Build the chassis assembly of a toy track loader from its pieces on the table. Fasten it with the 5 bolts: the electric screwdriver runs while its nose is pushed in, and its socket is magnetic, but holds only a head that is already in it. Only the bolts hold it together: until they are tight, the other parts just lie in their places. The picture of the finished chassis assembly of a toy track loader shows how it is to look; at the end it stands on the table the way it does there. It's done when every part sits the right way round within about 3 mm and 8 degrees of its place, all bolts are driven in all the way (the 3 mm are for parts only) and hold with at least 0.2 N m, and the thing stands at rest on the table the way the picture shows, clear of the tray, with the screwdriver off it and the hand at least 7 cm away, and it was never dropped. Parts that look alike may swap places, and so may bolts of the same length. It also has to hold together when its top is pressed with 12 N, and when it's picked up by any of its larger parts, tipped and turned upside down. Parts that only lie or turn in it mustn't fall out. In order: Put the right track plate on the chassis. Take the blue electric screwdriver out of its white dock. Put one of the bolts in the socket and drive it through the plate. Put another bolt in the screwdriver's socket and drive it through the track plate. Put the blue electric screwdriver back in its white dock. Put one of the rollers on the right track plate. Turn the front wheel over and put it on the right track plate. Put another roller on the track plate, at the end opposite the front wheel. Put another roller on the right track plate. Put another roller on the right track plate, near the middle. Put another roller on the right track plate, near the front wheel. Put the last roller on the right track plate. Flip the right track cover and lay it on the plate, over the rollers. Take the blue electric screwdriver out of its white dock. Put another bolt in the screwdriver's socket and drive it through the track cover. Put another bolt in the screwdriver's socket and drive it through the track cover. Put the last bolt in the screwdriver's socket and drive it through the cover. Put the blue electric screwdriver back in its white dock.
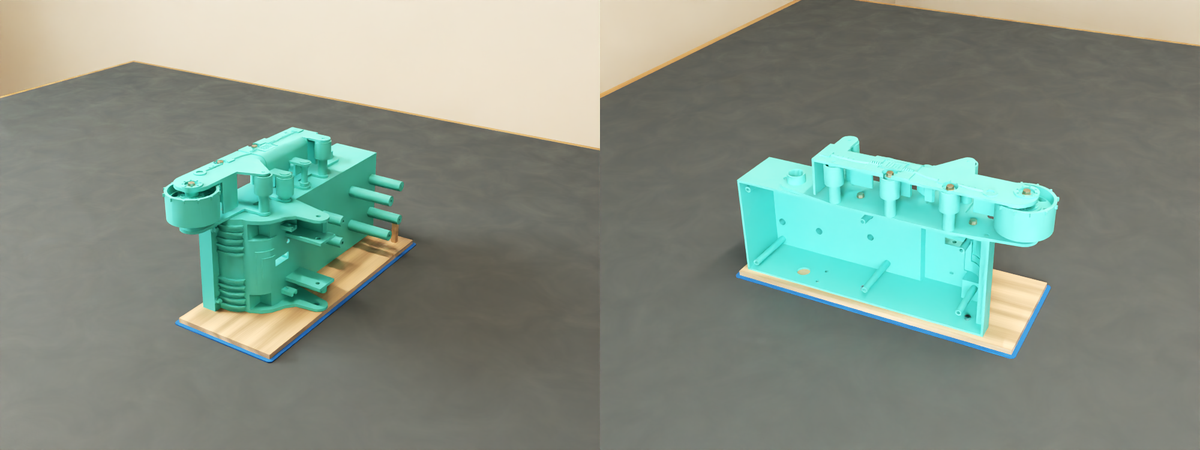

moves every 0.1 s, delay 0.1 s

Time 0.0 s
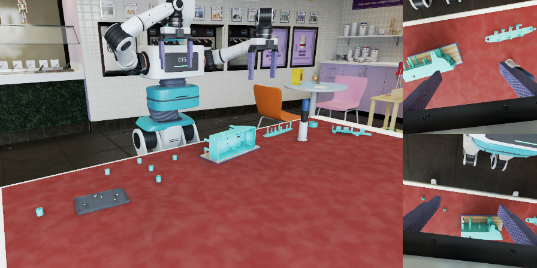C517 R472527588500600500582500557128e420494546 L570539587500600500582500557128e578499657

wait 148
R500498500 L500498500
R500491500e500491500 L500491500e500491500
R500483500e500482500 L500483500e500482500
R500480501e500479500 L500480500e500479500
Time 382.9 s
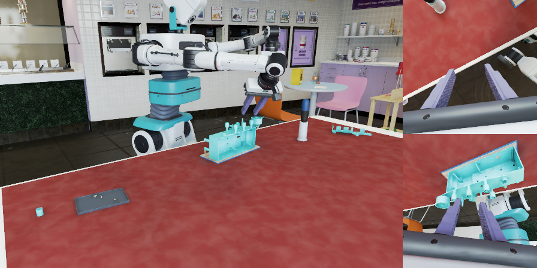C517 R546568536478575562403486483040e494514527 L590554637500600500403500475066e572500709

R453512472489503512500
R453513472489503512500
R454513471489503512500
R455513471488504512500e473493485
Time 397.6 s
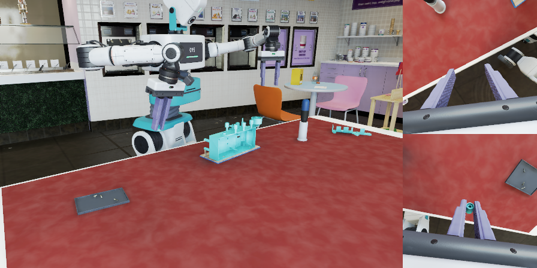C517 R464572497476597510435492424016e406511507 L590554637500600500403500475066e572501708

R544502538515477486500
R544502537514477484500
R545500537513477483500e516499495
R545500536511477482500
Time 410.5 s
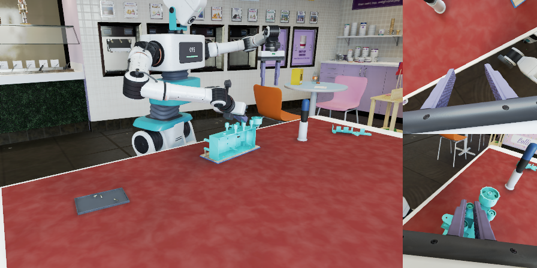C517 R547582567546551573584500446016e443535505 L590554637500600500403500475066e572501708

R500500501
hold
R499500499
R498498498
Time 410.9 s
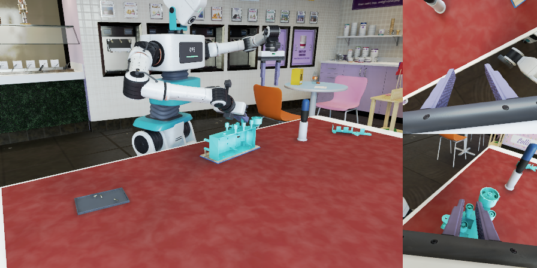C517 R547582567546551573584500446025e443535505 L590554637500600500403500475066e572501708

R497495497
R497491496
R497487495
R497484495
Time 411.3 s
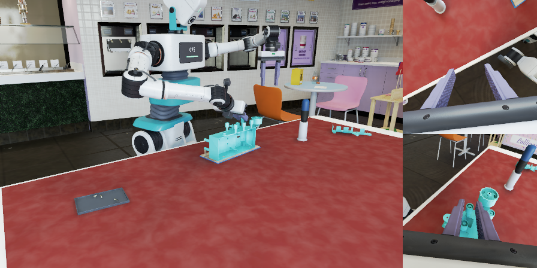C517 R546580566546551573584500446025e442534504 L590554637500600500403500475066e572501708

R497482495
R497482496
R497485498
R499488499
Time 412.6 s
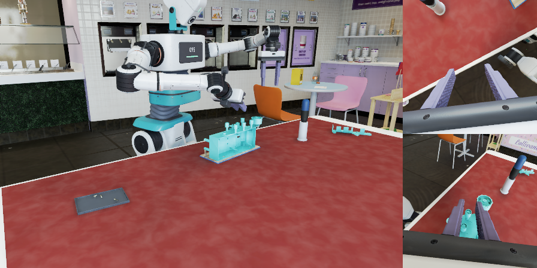C517 R543569561548551572583500445025e438529503 L590554634500600499403500477066e572501707

R484500483500506500500 L497500473500505500500 B500500449
R483500484500506499500 L496500472500506500500e504494475 B500500439
R484500488500505499500 L495500477500505500500 B500500434
R488500492501503500500 L495499484500504499500 B500500433
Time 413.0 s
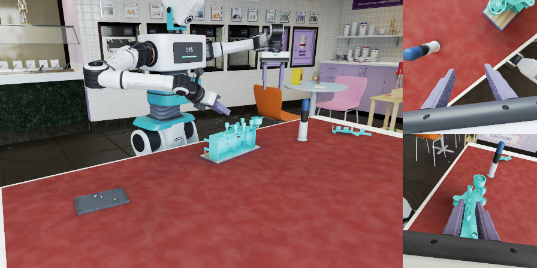C517 R525569545562551559569499428025e408527509 L586554606499600500400499498066e583500680

L498500493 B500500437
R501500501 L501500501 B500500444
R507500504500498500500e508499496 L504500509499498500500 B500500456
R514500506500496500500 L508500516499496500500 B500500470
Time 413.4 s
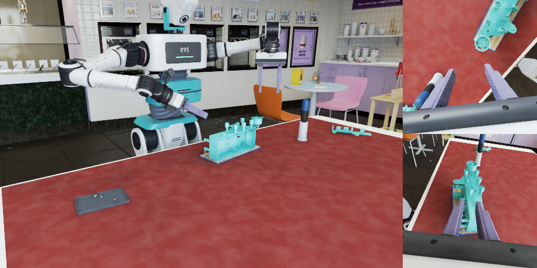C517 R502569532575550544550500414025e381526522 L575554577500600500402500522066e588499651

R520500509500495501500 L512500522500494500500 B500500487
R523500510500494501500 L513500525500494501500
R520500509499494500500 L511500523500495501500
R512500506 L507500515500496500500
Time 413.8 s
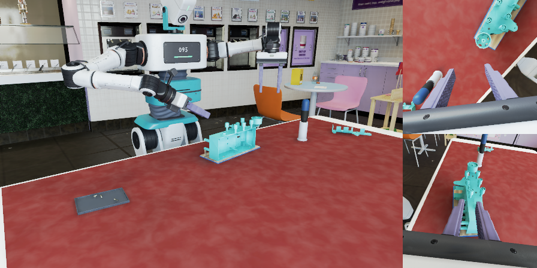C517 R505569533573550546554500416025e384528522 L577554580500600499402500518066e591500653

R504500502500499500500 L502500506
R501500500
L500500500
L501500500
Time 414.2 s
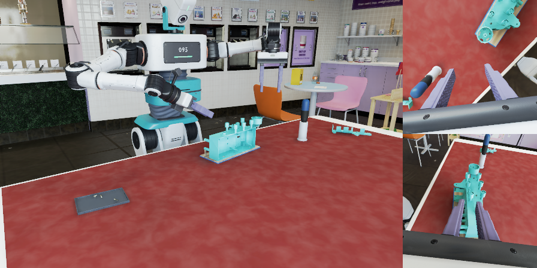C517 R509569535571551548556500417025e388529521 L579554585500600499401500515066e591501658

hold
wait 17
L501500500500500500460
R497499497499501503500 L504501502500499499500
R492498494499502506500 L509502504499497498500
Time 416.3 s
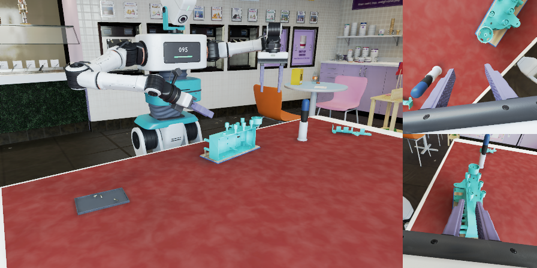C517 R509569535571551548556500417025e388529521 L579554585500600499401500515066e591501657

R485496489498503511500 L518504507498494497500
R478494484496505517500 L527505509498491496500
R470492478494507522500 L536507513497489494500
R463490475493509527500 L544509516496487493500
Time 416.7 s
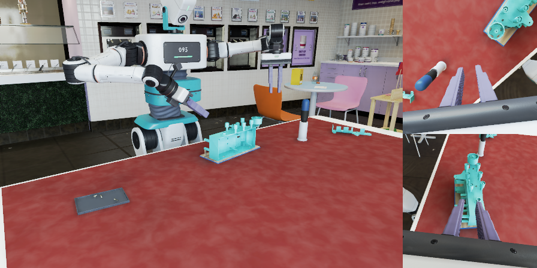C517 R502567530564564543551505414025e386522520 L587555587505600498400505506026e591502662

R459489472491511529500 L548508519495485492500
R457488471490512529500 L550506519495484492500
R456487472489513528500 L551504519494484492500
R458485472489513527500e511475497 L552504518494485492500
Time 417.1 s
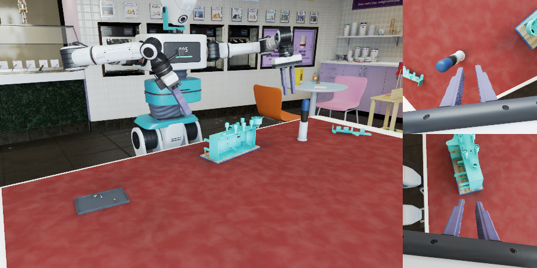C517 R487563519542587526536511407025e387511519 L605559595515599494402514487026e590505673

R463486476490511523500 L553502518493485492500e496502519
R470488480491509519500 L553501518492485492500
R479492485493506513500 L551501518492485492500
R487496491495504508500 L549503517492485492500
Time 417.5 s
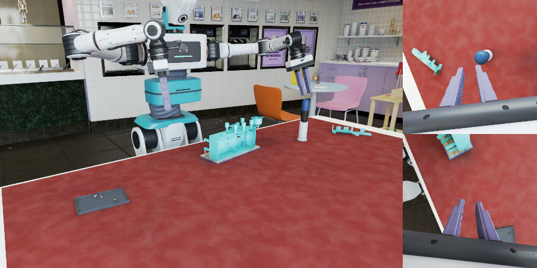C517 R469556507508600504513503401025e391501518 L631560604530595488412523459026e589507682

R493498496497502505500 L547508515491486492500
R498499499 L544514514490486493500
L540523514489486493500
L537530513489486493500
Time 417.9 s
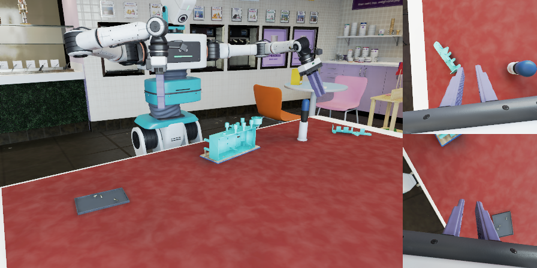C517 R465555504500600499509499400025e392500518 L652564611543589485426525437026e587509687

L534537511489487493500
L532541509488487493500
L531542509488487494500
L530542509488488494500
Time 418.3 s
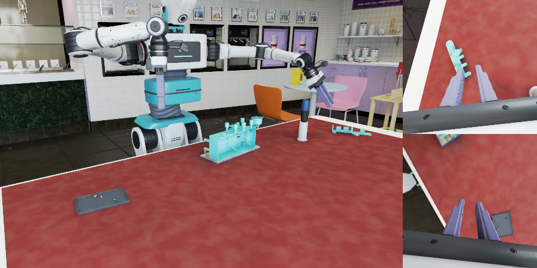C517 R465555504500600499509499400025e392500518 L667579617555581481443519420026e586513689

L528540507488490495500
L525537506489491496500e504511485
L521530503492493496500
L516523501494495497500
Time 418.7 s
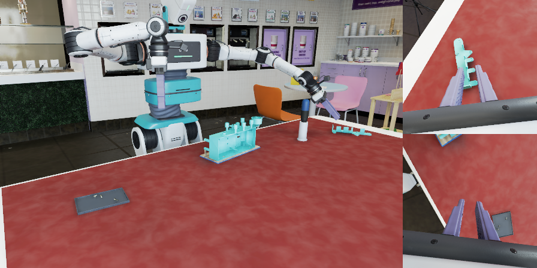C517 R465555504500600499509499400025e392500518 L680597621564573478459508409026e588518684

L511517500
L508510499499499499500
hold
L501501499
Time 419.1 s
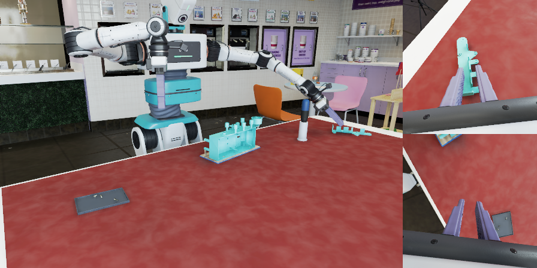C517 R465555504500600499509499400025e392500518 L686604622568570477463505407026e589522678

hold
hold
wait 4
L500501499500500500492
L502503499
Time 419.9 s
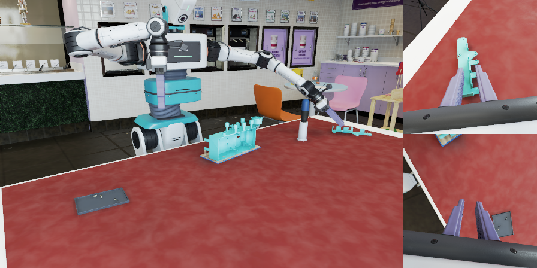C517 R465555504500600499509499400025e392500518 L686604621568570477463505407026e589522678

L505506498
L508509497
L510510496
L510509496
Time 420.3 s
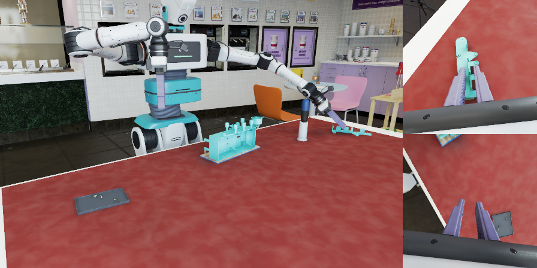C517 R465555504500600499509499400025e392500518 L688607620568570477463505407018e589524674

L508508497
L506506498
hold
L501501499
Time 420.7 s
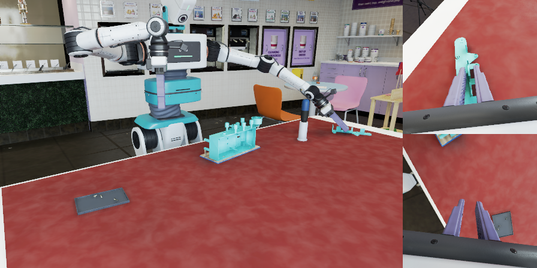C517 R465555504500600499509499400025e392500518 L692611619568570477463505407018e589528668

L501500499500500500482
L501500500
hold
hold
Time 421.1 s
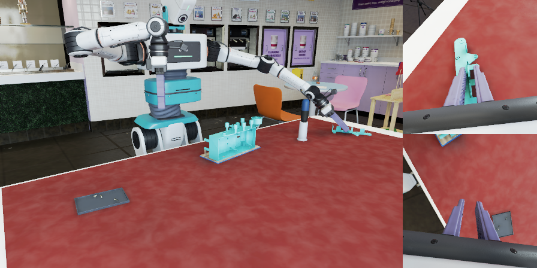C517 R465555504500600499509499400025e392500518 L692611619568570477463505407010e589528667

hold
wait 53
R501500500500500500525
R505499503501499498500 L500498500
R511498507502498495500 L500494500
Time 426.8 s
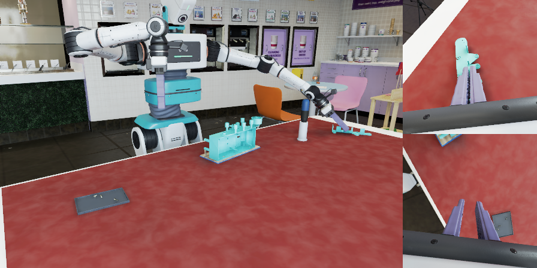C517 R465555504500600499509499400025e392500518 L692611619568570477463505407003e589528667

R518496512504496491500 L499488500500500501500
R526494518505494486500 L498482500499500502500
R536492524506492481500 L496473499498500503500
R545490529507491478500 L493465496497500505500
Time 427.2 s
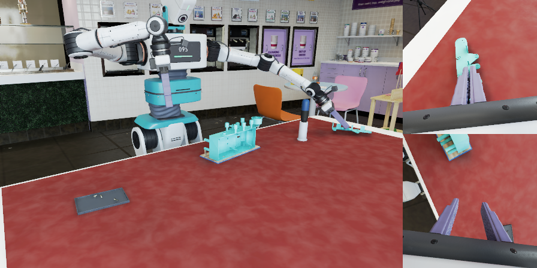C517 R473553509513599505515503401050e391501518 L692606619567571477464504407003e590525670

R550487532508490475500 L490458495495499508500
R552485534507490473500 L487455495494499511500
R550484533506491472500 L486452494493499512500
R549484531505491473500 L486450492493499513500
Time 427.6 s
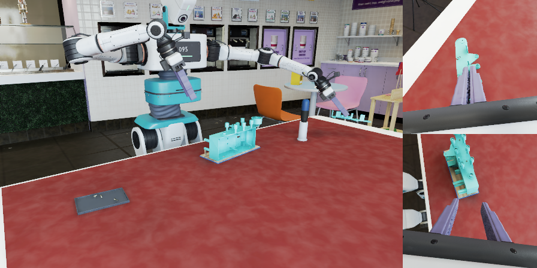C517 R494548523545587520531505405050e391506518 L688588617559576473465493407003e589517678

R542485526504492476500 L485449492493499514500
R534487521503494480500 L485450491493498514500e502482493
R524490516502496485500 L483453491494498514500
R516493511501498490500 L480458489495498515500
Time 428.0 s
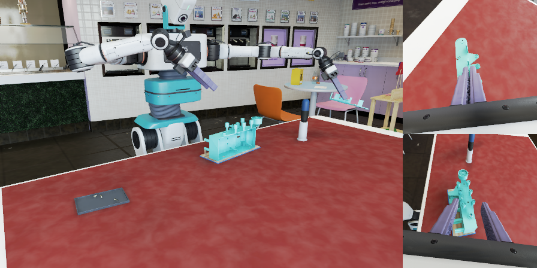C517 R512541536569565532543498410050e392513517 L681566614543583465470476408003e590510679

R508497505501499495500 L474467487495498515500
L467475484495498514500
R500500500 L459485481495498514500
L452494478496498515500
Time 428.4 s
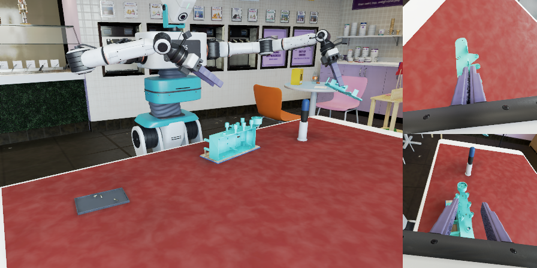C517 R517539539574558534545495411050e393515517 L670550608526587459480463409003e590505675

L449499475497498515500
L449501473497498515500
L449501475497498516500
L450501477497498516500
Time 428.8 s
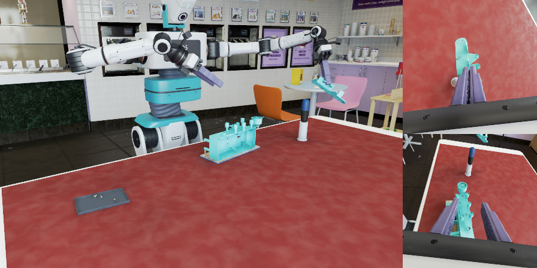C517 R517539539574558534545495411050e393515517 L648548597508589454492455411003e590506678

L449500478497498516500e499499502
L448500477498498516500
L447499476499498516500
L446500475499498516500
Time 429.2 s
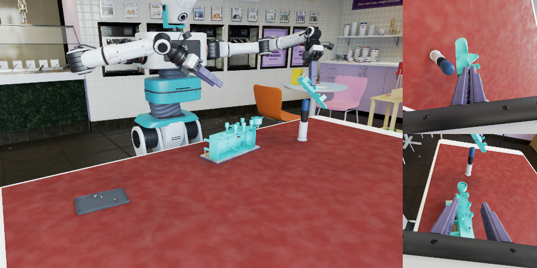C517 R517539539574558534545495411050e393515517 L626548587489586451506451413003e589506679

L448499476499499515500
L449497477499499515500
L449497476500498516500e502499490
L449497475501499516500
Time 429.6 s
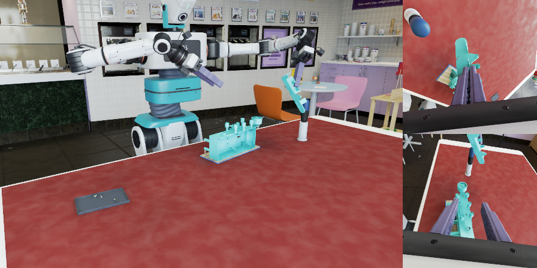C517 R517539538574558534545495411050e393515517 L603548576471581449520453414003e590507676

L450498475501499515500
L450499475501499515500
L450498475502499515500e502502482
Re500503499 L450499475502500515500
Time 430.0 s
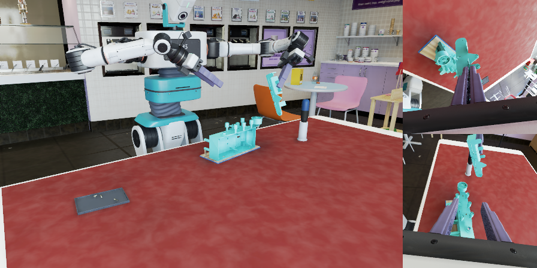C517 R517539539574558534545496411050e393514517 L580547564454573450532461414003e591508670

L450499476502500515500e501504479
Re500502500 L450499477503500516500
R500499501500500499500 L450497478503500515500
L450501478503500515500e498507475
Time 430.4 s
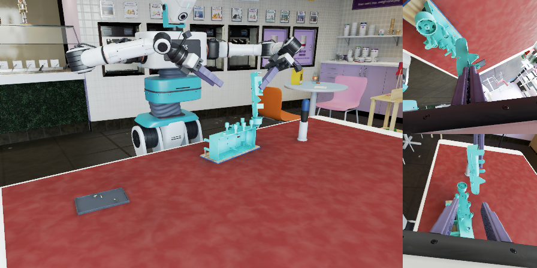C517 R517539538574558534545495411050e393514517 L558546553438562452540473412003e592510660

L453502478503500514500
L455506480504500514500
R500501500 L462509483503501512500
L470509486502501509500
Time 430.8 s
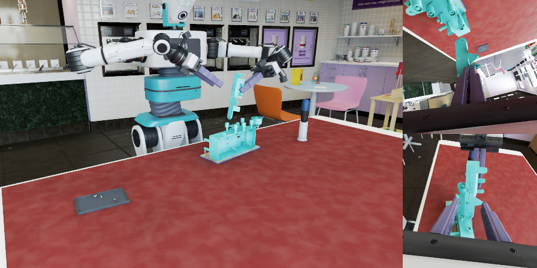C517 R517539539575557534545495411050e392514518 L537547544425550456544487411003e590514648

L479508491502500507500
L486505495502500505500
L493502497
L498501499
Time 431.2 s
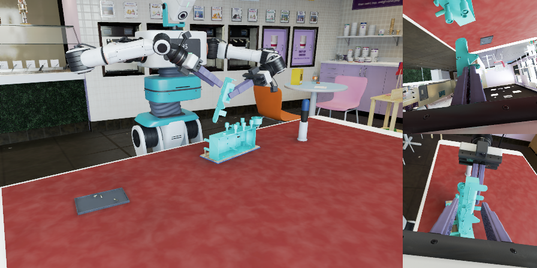C517 R517539539575557534545495411050e392514518 L527551539420542458544495410003e588519642

hold
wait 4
R500500500500500500494
R503502501
R506504502500500501500
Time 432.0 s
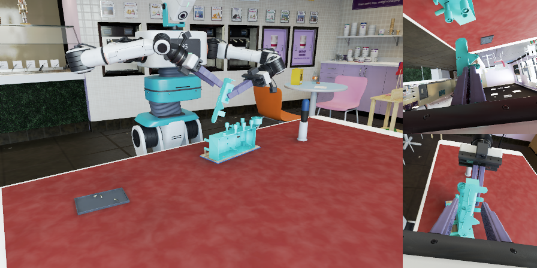C517 R517539539575557534545495411050e392514518 L526551539419542458544496410003e588519641

R510507505501499501505
R513509507501499501500
R513510506
R512508505
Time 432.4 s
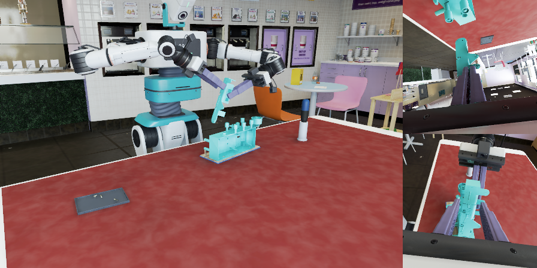C517 R521542541573558535546497411044e397515516 L526551539419542458544496410003e588519641

R509506504
R505504503
R502502501
hold
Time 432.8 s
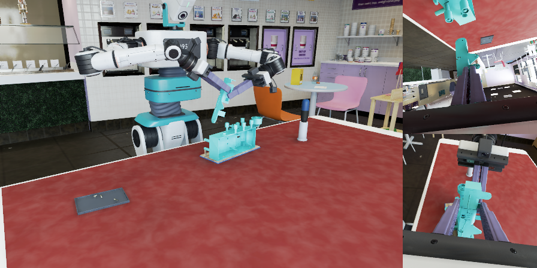C517 R525545543573558535546497411044e401516516 L526551539419542458544496410003e588519641

hold
R500500500500500500460
R500500500500500500460
R500500500500500500460
hold
R500500500500500500466
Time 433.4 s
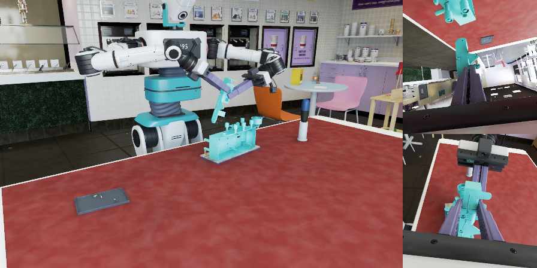C517 R525545543573558535545497411033e401516516 L526551539419542458544496410003e588519641

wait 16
L500500500500500500515
hold
hold
hold
hold
hold
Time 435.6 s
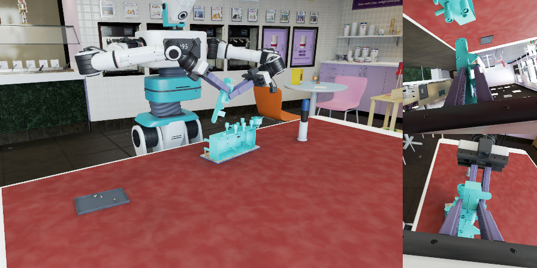C517 R525545543573558535545497411033e401516516 L526551539419542458544495410018e588519641

L501500500
R499499500 L503499501
R499498499500500501500 L506497503
R498498499501501501500 L511496506499501499500
R498499499503502503500 L517495510497502497500
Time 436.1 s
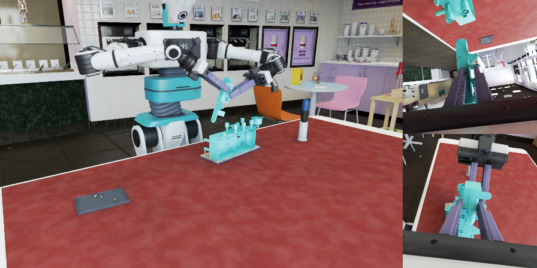C517 R525544542573559535545497411033e401516516 L528550540419542459544495410018e588519642

R498500499506505505500 L522495515494504493500
R500502499509509508500 L526496519492507489500
R502505500512512511500 L529498522489510486500
R504507501514515513500 L530502525486512483500
